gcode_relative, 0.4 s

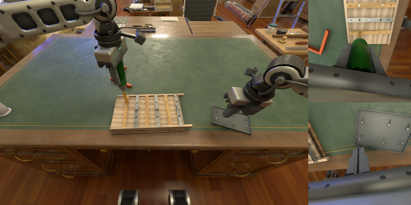R 384 -267 79, 13 14 -98, 1 -99 -14, 2. L 472 120 178, 0 0 -100, -98 21 0, 38. Base. Head 0 50. Camera 117 0 462, 64 0 -77, 0 -100 0

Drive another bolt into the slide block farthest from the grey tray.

T1 G91 G1 X10.2 Y53.0 Z2.4 A3.7 B-7.0 C13.9 S0.0
T2 G91 G1 X0.8 Y0.0 Z-1.8 A0.0 B0.0 C0.0 S0.0
